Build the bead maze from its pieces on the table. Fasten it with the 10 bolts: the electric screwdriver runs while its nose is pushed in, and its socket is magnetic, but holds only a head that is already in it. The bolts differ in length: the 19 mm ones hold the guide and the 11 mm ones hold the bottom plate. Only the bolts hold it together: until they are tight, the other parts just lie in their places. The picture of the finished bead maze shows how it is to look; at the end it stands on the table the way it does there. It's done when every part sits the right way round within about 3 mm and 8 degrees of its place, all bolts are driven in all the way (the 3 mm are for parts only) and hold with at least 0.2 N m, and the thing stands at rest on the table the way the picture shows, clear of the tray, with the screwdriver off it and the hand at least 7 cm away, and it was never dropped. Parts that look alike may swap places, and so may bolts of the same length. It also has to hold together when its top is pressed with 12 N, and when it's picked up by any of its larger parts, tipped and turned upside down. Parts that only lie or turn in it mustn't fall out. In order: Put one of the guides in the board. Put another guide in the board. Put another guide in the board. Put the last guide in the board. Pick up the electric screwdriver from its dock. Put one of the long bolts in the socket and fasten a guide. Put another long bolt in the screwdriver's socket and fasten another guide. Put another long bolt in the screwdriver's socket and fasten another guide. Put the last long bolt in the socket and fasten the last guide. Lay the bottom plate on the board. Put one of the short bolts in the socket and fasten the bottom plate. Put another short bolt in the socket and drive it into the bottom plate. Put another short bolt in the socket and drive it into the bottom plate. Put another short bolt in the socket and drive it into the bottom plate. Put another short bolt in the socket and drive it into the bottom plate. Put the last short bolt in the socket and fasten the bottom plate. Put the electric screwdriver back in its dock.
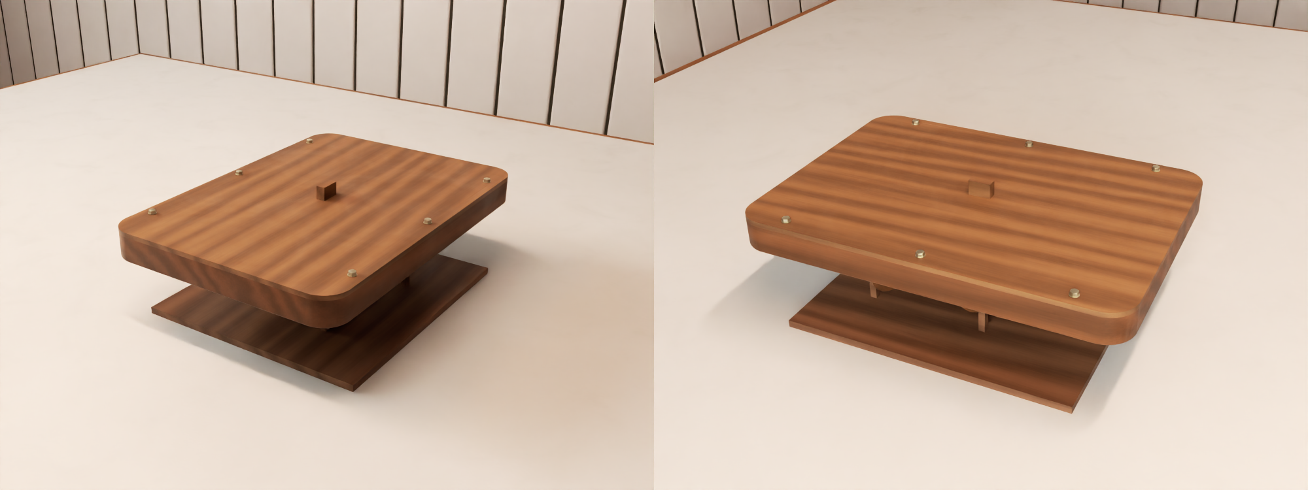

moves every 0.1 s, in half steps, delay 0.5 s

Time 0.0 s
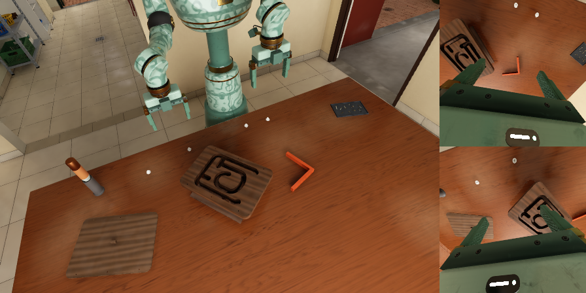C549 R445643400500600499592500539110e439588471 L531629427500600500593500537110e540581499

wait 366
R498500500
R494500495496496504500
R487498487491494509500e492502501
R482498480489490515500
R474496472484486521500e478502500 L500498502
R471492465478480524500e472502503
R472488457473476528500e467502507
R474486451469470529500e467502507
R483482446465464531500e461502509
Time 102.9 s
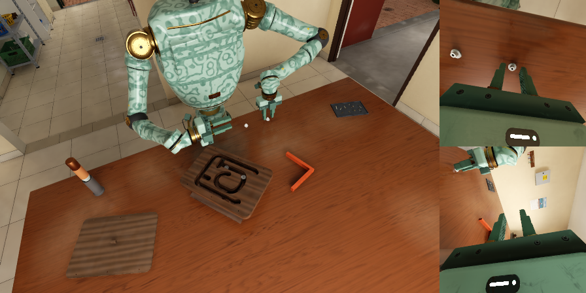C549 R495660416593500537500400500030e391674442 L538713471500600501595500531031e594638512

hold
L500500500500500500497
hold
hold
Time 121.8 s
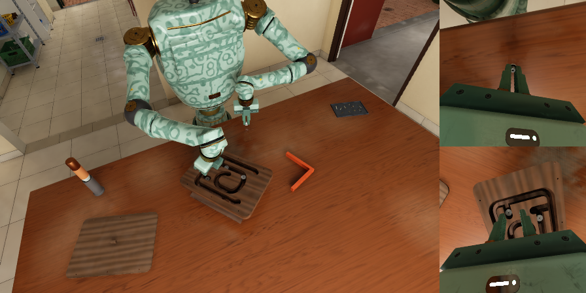C549 R472682379486596526557487581030e417630400 L511707460498600500600502501009e579650487

R536474545528526452500 L486444455495492536500e518500526
R536472545529526450500 L484458458492490549500
R536472547529526450500 L483468460489490557500
R534470545528526452500 L484470458489488559500
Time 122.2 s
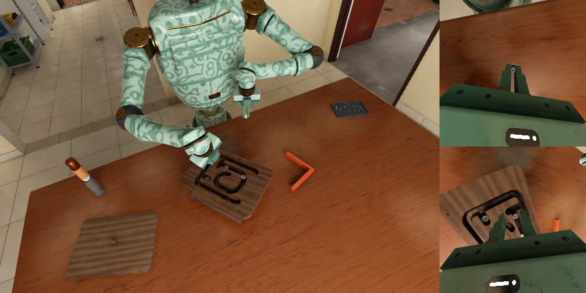C549 R479678389523587543560452564030e406638403 L510687452492600498600508502009e582638479

R532470545529526450500e474572568 L486470455488488561500
R530470545529526450500 L488470453486488561500
R530470543529526450500 L488472451486488561500e489548559
R529468539528526452500 L490476451487488559500
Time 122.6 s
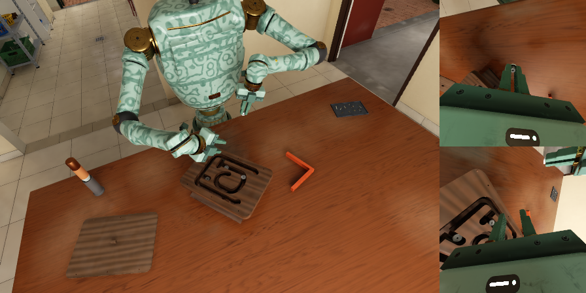C549 R487672399558564551548423541030e397649411 L506678443462592491592539506009e586640488

R523472532524524458500 L491474449486488561500
R518478526519518466500 L493472449486486561500
R511486517512512477500 L495472449489486559500
L497476449489488557500
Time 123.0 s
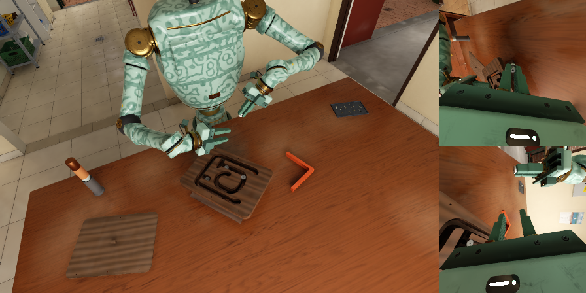C549 R494665408583529547524404517030e392664425 L503671434429567480567574508009e587648501

L496478455489488551500
L497482466492490539500
L498490480496494524500
hold
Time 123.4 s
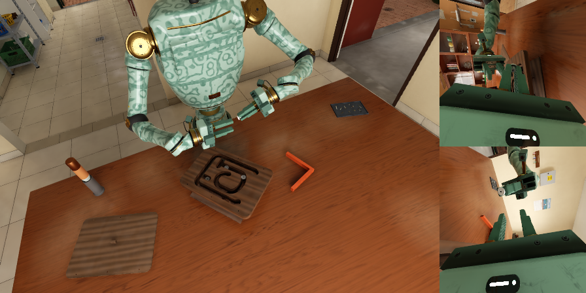C549 R497661412592503538502400502030e392672437 L502666424411535470535594505009e582656506

hold
hold
L498500500500500502500
hold
